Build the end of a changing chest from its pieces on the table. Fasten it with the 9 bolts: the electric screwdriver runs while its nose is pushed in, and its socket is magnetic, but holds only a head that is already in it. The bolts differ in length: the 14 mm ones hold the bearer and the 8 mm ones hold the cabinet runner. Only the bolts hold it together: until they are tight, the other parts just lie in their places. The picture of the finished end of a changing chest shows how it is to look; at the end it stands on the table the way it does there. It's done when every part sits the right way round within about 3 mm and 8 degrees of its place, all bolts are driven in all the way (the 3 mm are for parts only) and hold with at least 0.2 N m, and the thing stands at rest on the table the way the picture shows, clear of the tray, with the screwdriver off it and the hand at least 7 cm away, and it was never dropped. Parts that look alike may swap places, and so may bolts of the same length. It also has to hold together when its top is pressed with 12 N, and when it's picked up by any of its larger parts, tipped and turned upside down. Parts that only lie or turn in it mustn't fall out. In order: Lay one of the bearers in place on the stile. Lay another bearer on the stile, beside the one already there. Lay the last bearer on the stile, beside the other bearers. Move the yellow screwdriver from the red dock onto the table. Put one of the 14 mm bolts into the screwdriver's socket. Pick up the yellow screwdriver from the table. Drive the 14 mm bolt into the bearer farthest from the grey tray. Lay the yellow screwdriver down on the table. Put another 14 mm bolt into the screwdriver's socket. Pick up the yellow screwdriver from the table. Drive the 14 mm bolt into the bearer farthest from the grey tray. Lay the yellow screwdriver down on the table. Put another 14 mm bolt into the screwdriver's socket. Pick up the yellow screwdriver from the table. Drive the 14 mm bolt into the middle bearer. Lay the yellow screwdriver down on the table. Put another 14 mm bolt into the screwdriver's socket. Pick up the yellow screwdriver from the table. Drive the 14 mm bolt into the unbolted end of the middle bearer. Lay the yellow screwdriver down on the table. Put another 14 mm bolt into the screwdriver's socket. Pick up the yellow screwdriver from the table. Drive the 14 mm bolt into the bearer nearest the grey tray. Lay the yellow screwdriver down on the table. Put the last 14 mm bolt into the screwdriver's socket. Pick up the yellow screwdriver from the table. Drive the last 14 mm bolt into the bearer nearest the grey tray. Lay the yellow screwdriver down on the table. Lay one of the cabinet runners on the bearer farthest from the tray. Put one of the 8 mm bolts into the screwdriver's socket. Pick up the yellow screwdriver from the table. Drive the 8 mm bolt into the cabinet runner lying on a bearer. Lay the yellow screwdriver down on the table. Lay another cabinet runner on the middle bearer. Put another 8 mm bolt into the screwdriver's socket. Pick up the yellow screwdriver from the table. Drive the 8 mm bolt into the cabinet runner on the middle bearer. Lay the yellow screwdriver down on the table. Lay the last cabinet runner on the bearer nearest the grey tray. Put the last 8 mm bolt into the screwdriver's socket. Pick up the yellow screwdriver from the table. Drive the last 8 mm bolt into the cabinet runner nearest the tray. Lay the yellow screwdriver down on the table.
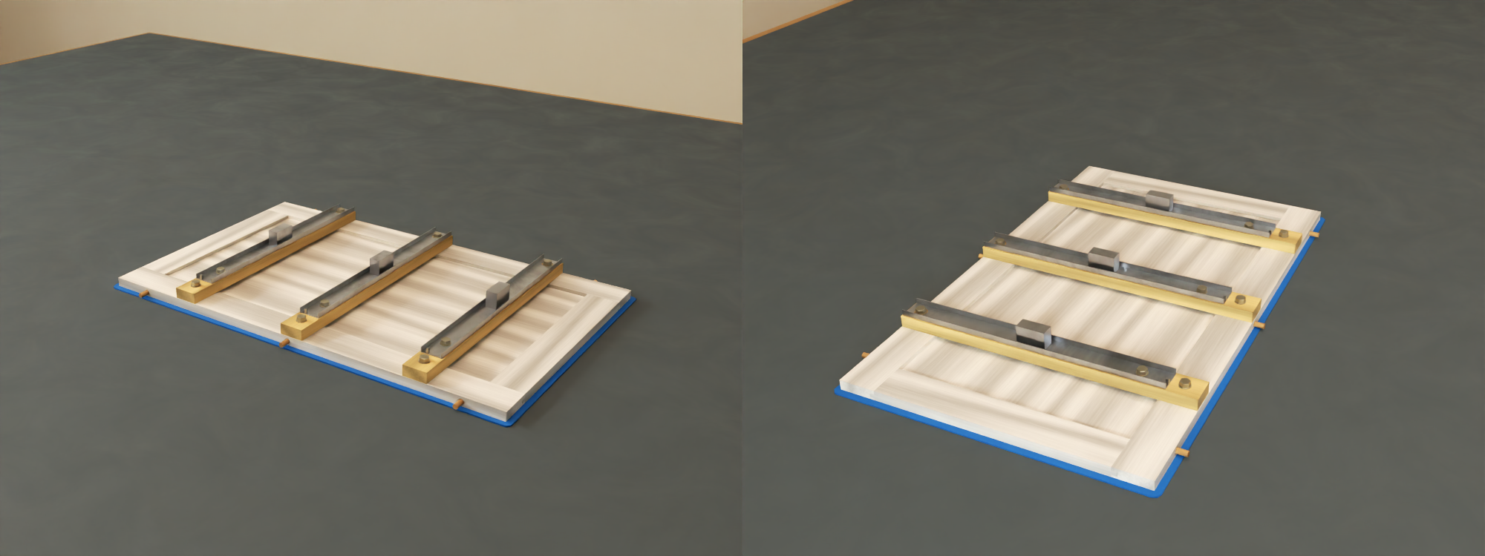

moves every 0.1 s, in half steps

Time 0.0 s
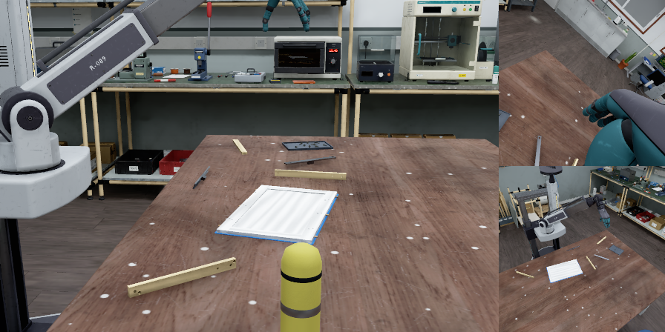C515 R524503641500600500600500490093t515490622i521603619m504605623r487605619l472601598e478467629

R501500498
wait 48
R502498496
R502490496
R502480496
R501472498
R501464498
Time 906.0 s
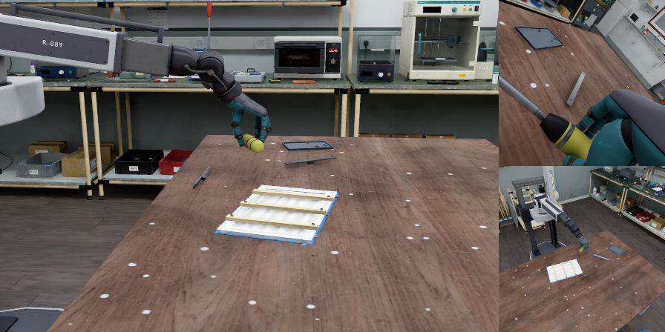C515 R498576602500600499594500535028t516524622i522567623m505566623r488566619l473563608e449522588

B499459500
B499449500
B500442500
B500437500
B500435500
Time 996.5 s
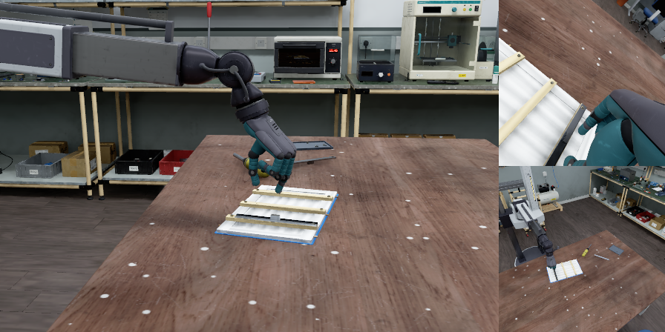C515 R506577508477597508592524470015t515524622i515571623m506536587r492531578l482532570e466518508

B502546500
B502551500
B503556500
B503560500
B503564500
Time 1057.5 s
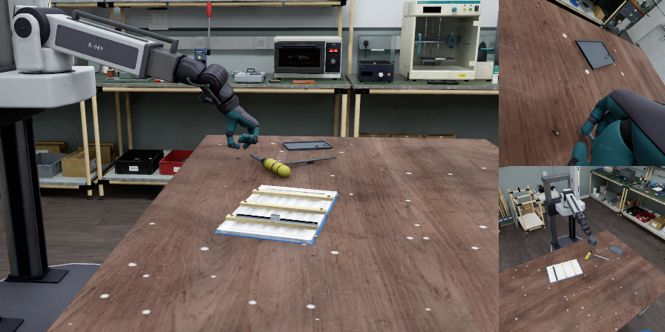C515 R492591637495599485585512551000t518534604i519562605m507537586r492531578l482532570e450532633

R498504504
R495508509498498499500
R492516516498494499500
R489522521500492500500
R489526521500492500500
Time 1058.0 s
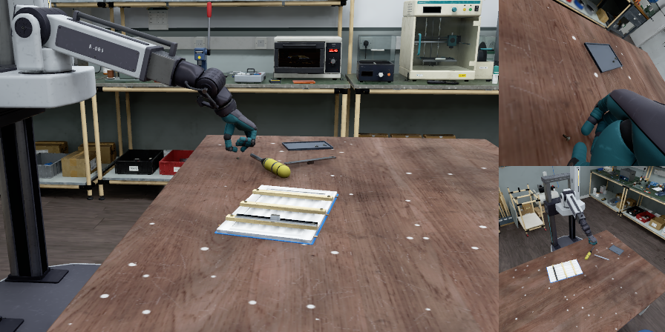C515 R490595641496599484583512555000t518534604i519562605m507537586r492531578l482532570e448534636

R491526518500494500500
R495522509500496500500
R499520502
R500514500
R501506498
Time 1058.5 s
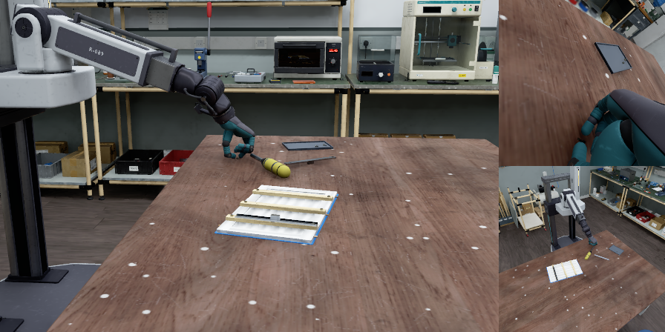C515 R489600643497599484581512557000t518534604i519561604m507537586r492531578l482532570e448538637

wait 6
R501504498
Ri499501501
hold
Rt500502500i500499501
R501504498t500502499i500498500m500499500l501500500
Rt500505498i500496499m500498496r500499496l501500497
Rt500506497i501495498l502499496
Rt501506497i501495498m500498496r500499496
Rt501505498i501496498m500498496r500499496l502499496
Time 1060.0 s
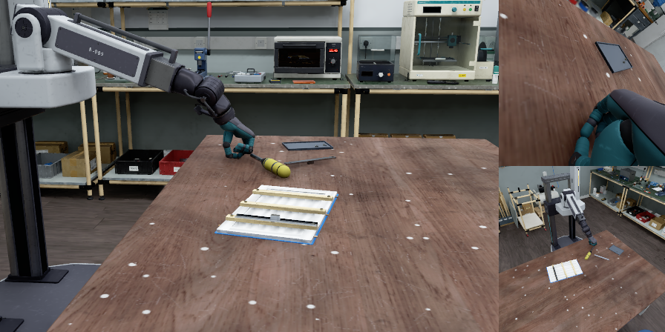C515 R489600643497599484581512557000t518541601i520555602m507534582r492530575l483531566e448539637

R501502498t500502500i500499499m500498496r500499496l501499496
Rt500503500i500497499m500499496r500499496l501499496
R500504500t500503499m500499496r500499496l501499496
R502504501t500504499i501496499m500499496r500499496l501500497
R503506499m500499496r500499496l501500497
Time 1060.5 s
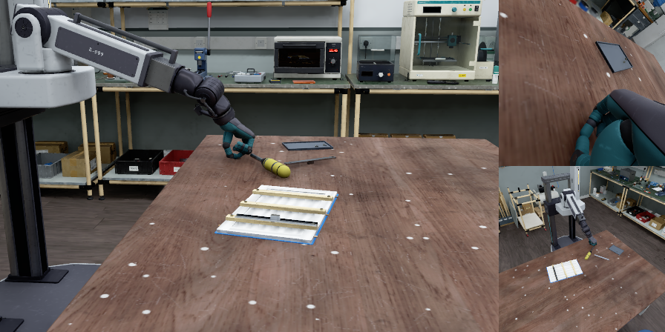C515 R489601643497599484581512557000t518542602i520554601m507532577r492529570l484530561e448539637

Rt500505498m500499496r500499496
R500504500m500500496r500500496l500501498
hold
Rm500500497r500500497l500501499
Rm500501498r500500497
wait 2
Rr499501498
hold
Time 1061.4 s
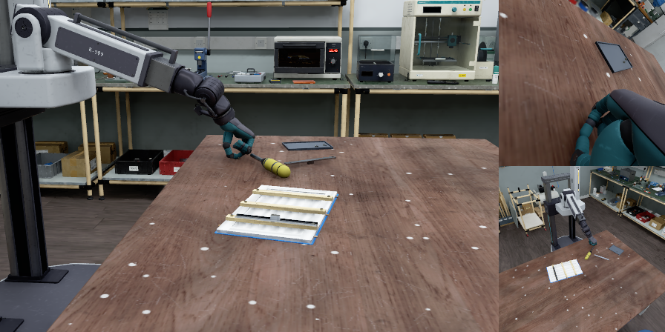C515 R489601643497599484581512557000t518543602i520554602m507533570r492529564l483531557e448539637

Rt501505497
hold
hold
hold
R501502498t501504497i500498499
R501496498t501504498
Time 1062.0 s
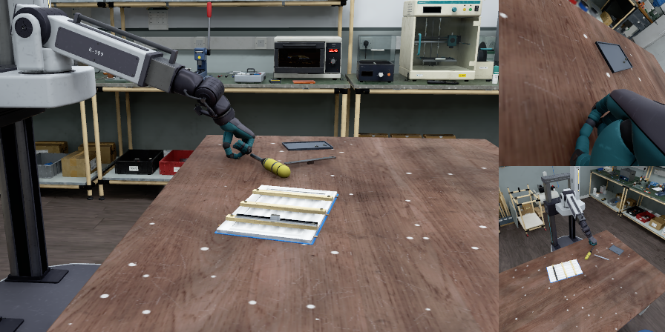C515 R489601643497599484581512557000t518543602i520554602m507533570r492529564l483531556e448539637

R501488498i500498500
R500482500t500503498
R500480500i500499499
R501482498
R501486498i500499499m500500501r500500499
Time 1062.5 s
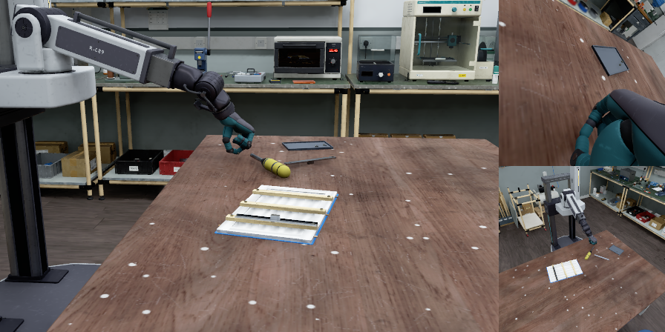C515 R489596643497599484581512557000t518543603i520554602m507533570r492529564l483531556e447536637

R501492498l500500502
hold
R503500499m500500501
Rl501500502
Rm500500501r500501500
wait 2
R501498498
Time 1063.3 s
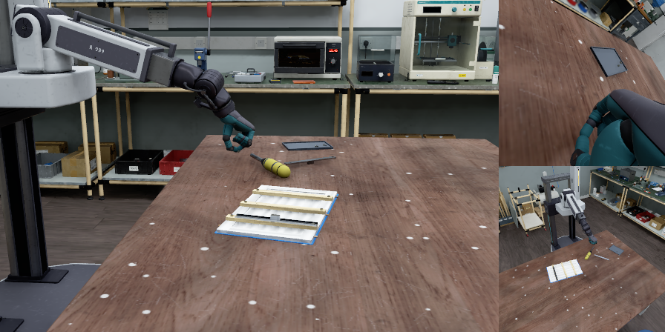C515 R489595643497599484581512557000t518543602i520554602m507533572r492529565l483531558e447535637

R501492498
R501486498
R501478498501500503500m500500501
R504474497500502504500
R510478494501504507500
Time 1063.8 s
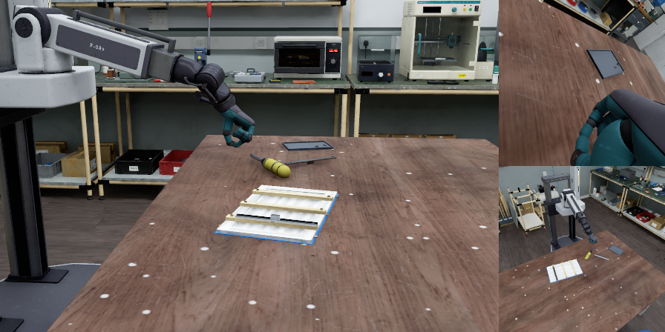C515 R489591642495599484582513556000t518543602i520554602m507533572r492529565l483531558e448531637

R514488489503506513500
R518496487503508515500
R519498485503508517500
R519500485503508517500
R519502485503510517500
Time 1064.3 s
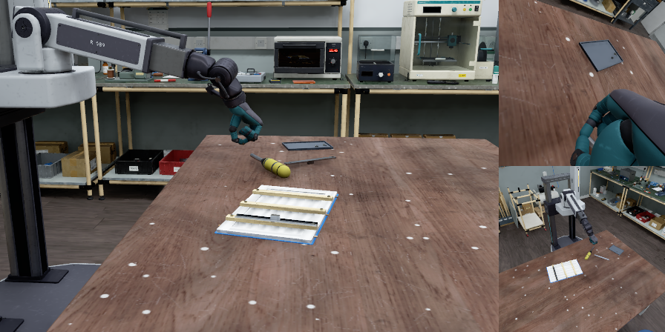C515 R493589639481597487583523551000t518543602i520554602m507533573r492529565l483531558e458528634

R519502485503510517500
R519500485503508517500
R519500485505508516500
R519500485505508516500
R518500487503508515500t500503498
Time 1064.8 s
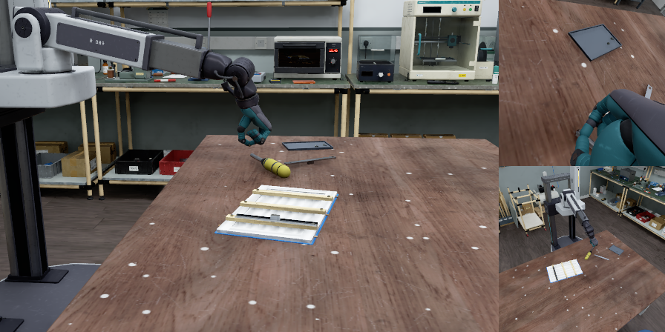C515 R497589636465593493582534546000t518543602i520554602m507533573r492529565l483531558e470528629

R516500486503508515500
R515502488503508515500
R515504488504506513500
R513504488505506512500
R510506489503506511500
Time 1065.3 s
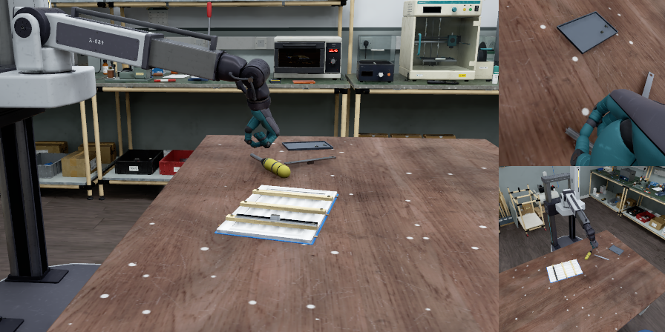C515 R500589633453588499580543542000t518543602i520554602m507533573r492529565l483531558e479529625

R508508493
R505508496501502503500
hold
hold
hold
hold
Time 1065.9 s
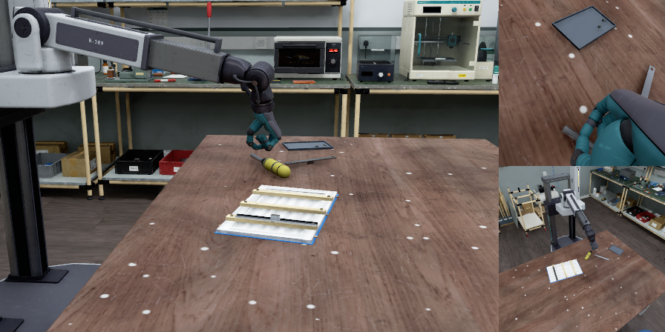C515 R501591632450587501580545540000t518543602i520554602m507533573r492529565l483531558e482531623

Ri500499500
hold
hold
hold
R502502501501500503500i500498500
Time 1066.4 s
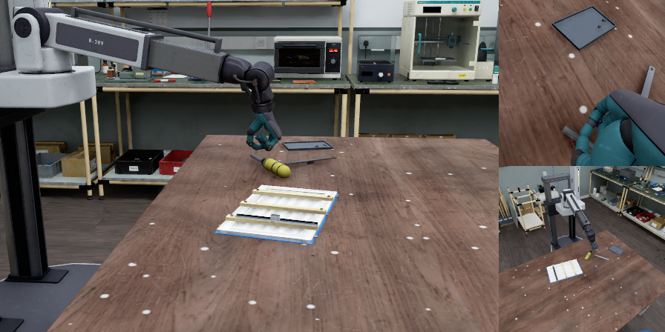C515 R501591632451587501580545540000t518543602i520555602m507533573r492529565l483531558e482531623

R500502504499500506500
R497502510495500509500
R494504517494500512500
R492506521494498517500t501504497
R493506523493498519500
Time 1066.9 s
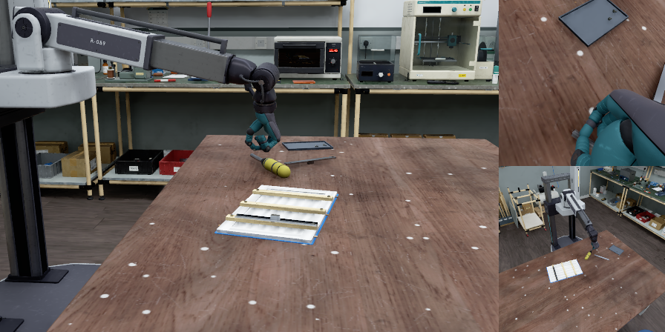C515 R499592636441581497574556539000t518543603i519554603m507533573r492529565l483531558e485531628

R493504523491500518500
R494506521492500516500
R494510520494500512500t501503498i501498498
R495514515
R497516510501500503500
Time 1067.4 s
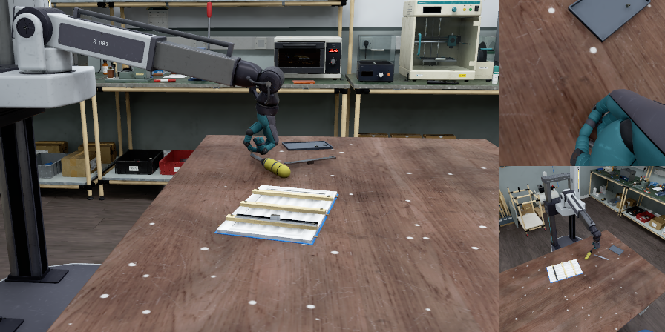C515 R497594641433574492567565535000t519543602i520555603m507533573r492529565l483531558e489534635

R499516502
R502514496t500503498i500498499
hold
R502502496
R502500496
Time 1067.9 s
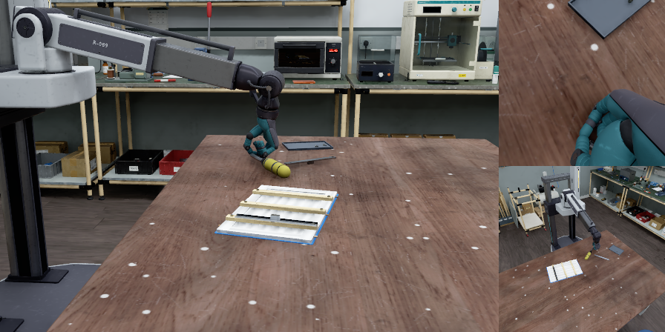C515 R497596641432573493567565536000t518543602i520555603m507533573r492529565l483531558e490536635

hold
hold
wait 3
Rt501505497i501496497m500500499r499500498l501500500
R502500496497500501500i501495497m500500498
Rl501500499
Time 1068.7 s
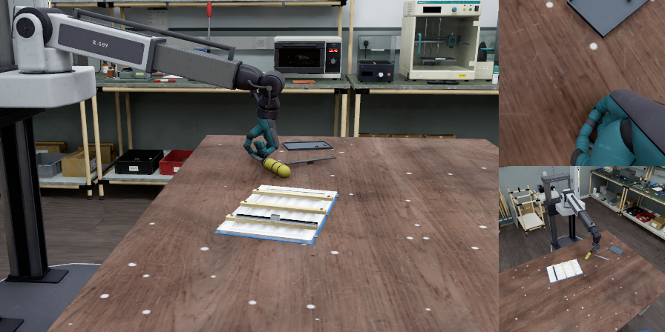C515 R497596640432573492567566535000t518543602i520555603m507533572r492529565l483531558e490536635

R502500496m500500498r500500498
hold
hold
R501498498
hold
R500498496503500495500
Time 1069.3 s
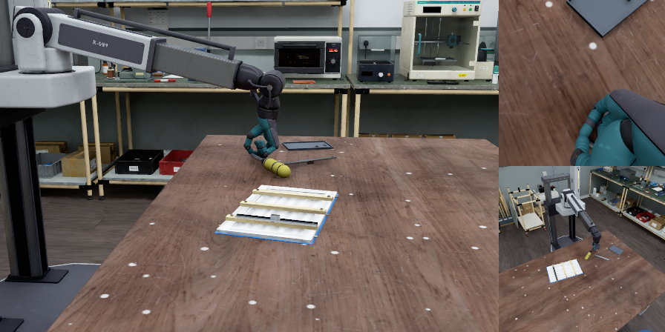C515 R498596640432573492567566535000t519543602i520554603m507533570r492529564l483531557e490536635

R500500496507500486500
R499500497509500482500
R498502499510502480500
R501500498510502480500
R501498498508500479500
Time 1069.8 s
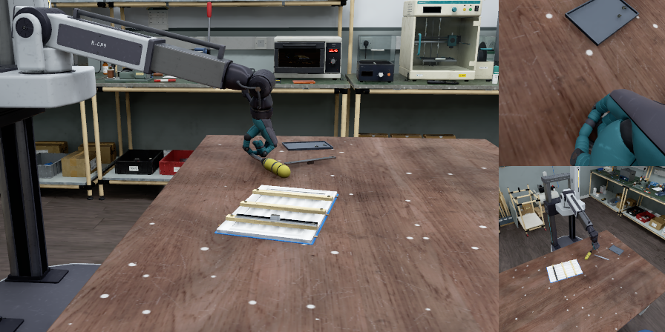C515 R498596640444583498576552539000t519543603i520554603m507533570r492529564l483531557e482535631

R501498498508500479500
R498498499509500482500
R497500496509500482500
R497500496508500479500
R499502497508500479500
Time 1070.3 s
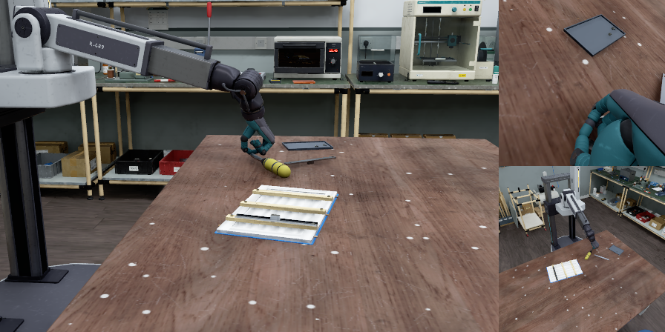C515 R498596640460592505584534542000t519543603i520554603m507533570r492529564l483531557e473536628

R501504498510500480500
R501502498510500480500
R501500498509500482500
R500498500509500482500
R499498497510500480500
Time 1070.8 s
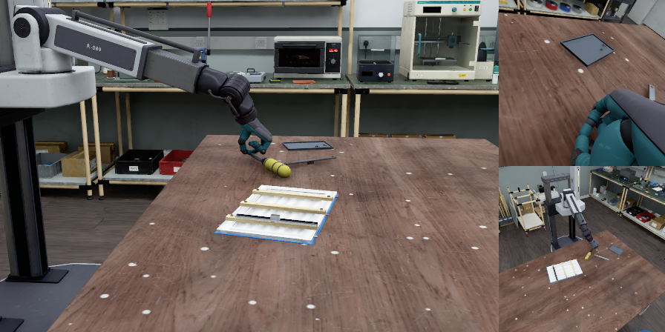C515 R499597640476596513588516545000t519543603i520554603m507533570r492529564l483531557e465538625

R497500496510500480500
R497502496510500480500
R499504497507500481500
R501504498507502481500
R501502498510502480500
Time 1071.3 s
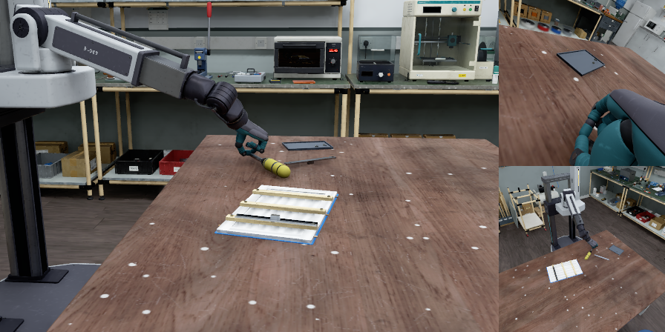C515 R499597640494598520589496545000t519543603i520554603m507533570r492529564l483531557e457542622

R501500498510500480500
R501500498509500482500
R499500497509500482500t500506496
R499500497510500480500
R499502497510500480500
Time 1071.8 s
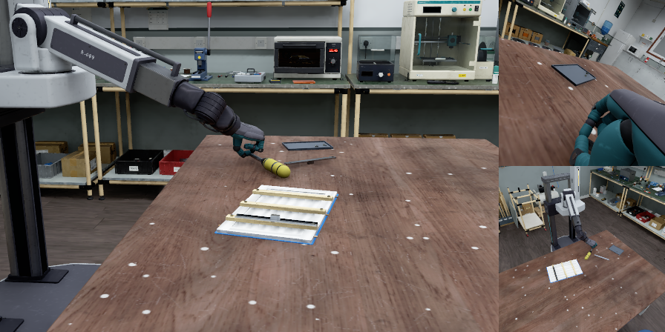C515 R499597640511595529587476544000t519543603i520554602m507533570r492529564l483531557e450547619

R499504497510500480500
R500504500507500481500
R503502499507500481500
R503500499510500480500
R501500498510500480500
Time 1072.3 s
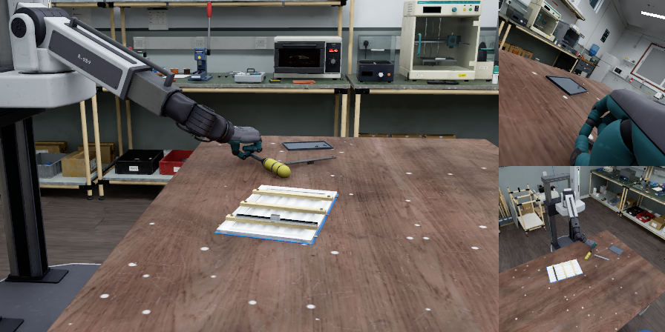C515 R500597640528589536581458541000t519543603i520554602m507533570r492529564l483531557e445554617

R499500497509500482500
R498500499506500488500
R498502499i500496498
hold
R503502499
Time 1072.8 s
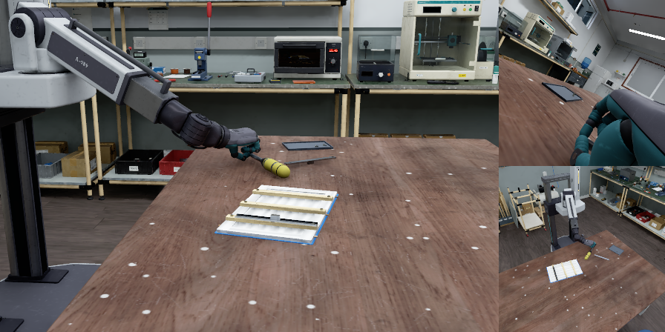C515 R499597640536584540576449539000t519543603i520554603m507533570r492529564l483531557e442558616

hold
hold
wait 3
Rt500505496i500497498
R499500502t500504497i500498499
R499500506t500503497i500499499m500500501l500500501
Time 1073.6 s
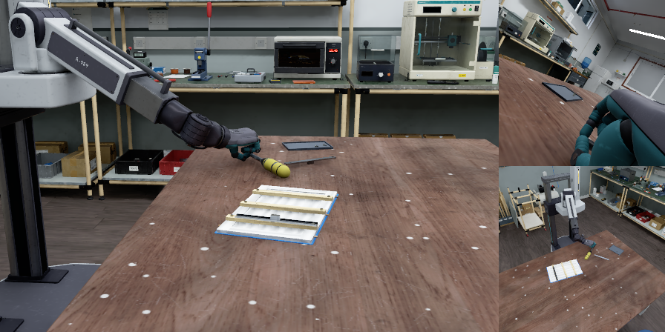C515 R499597640536584540577449539000t518543603i520554603m507533570r492529564l483531557e442558616

R497500510t500502498i500499500m500500502l500500502
R496500512t500501499i500501500m500500505r499500502l501500505
R495500511i500499500m500501507r499501505l501500506
R495500509t500499501m500501507r499501505l501500506
Rr500501503l500501505
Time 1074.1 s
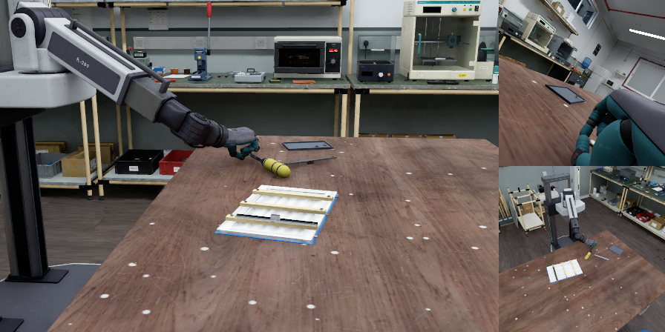C515 R498597643536584540577449539000t518544603i520554603m507533578r492530570l483531562e441558618

R501500498m499501503r500500502
Ri500500499
Rl501500502
Rm500500501
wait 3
R503498499m500500501
R502492501t500497501i500503501m500501503r500500502l500501502
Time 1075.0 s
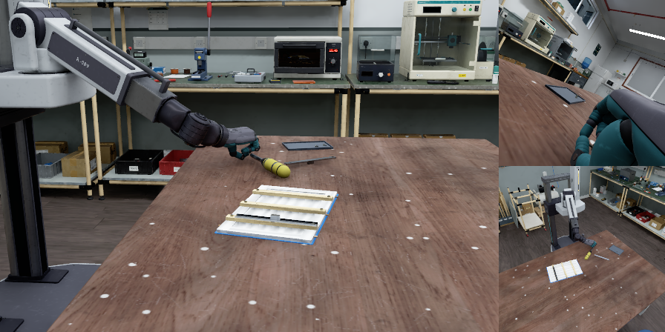C515 R498597643536584540577449539000t518543603i520554602m506534580r492530572l483531565e441558618

R499482502t500492502i499507502r500501503l500500504
R499472502499500502500t500490502i499508502m500501503
R503470499495502504500t499497500i499502501m500501503r499501503l500501504
R505474496492502507500t499497500i499502501m500501503r499501503l500501502
R507480490488502510500t500495501i499504501m500501503l500501502
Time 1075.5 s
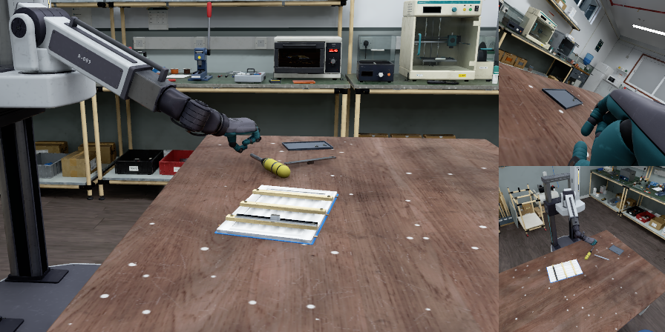C515 R498590642533587536579454540000t517535604i518561604m507535585r491531578l482532569e441550619

R509486487486504513500t500491500i499508501
R512490486486504515500t499489500i498510501l500501501
R512490486484504514500t499490501i499511500
R511490488484504514500t499493501
R511488488486504515500
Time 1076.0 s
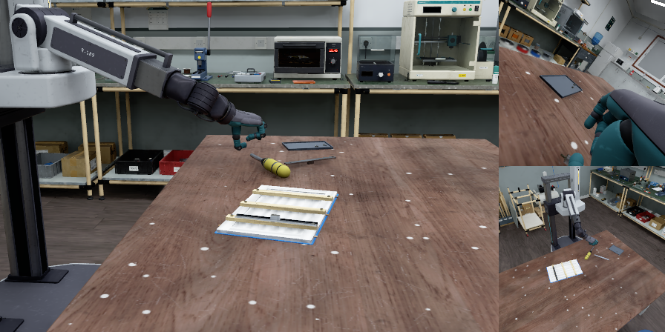C515 R501587638522595522585470543019t517522606i517575605m507536587r491532579l481532570e445541621

R512490486486504515500
R512490486486504515500
R511490488486502515500
R511490488486502515500
R510490485486504515500
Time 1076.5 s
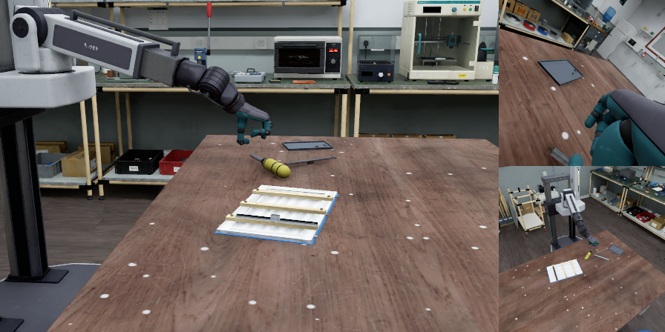C515 R503585634509599509590488543020t516521606i517575605m507536587r491532579l481532570e452533623

R509490487486504515500
R510492489486502513500
R509494491491502509500
R505498494495502506500
hold
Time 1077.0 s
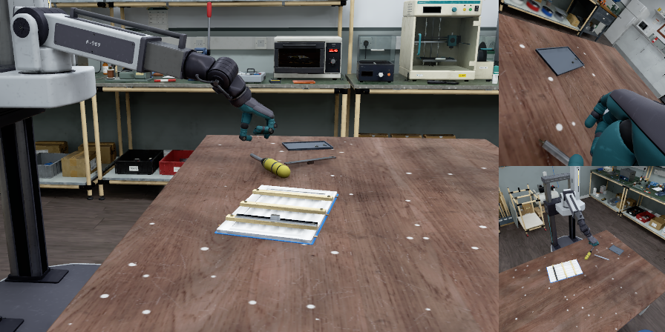C515 R504583632500600500591500541020t516521606i517575605m507536587r491532579l481532570e457528624

hold
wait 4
Ri500501501
Rt501496505i499507508m499505508r500500504l501500501
Rt502486513i501517514m498523527r498510523l500502511
Rt499476515i502521513m498542534r496531540l494521530
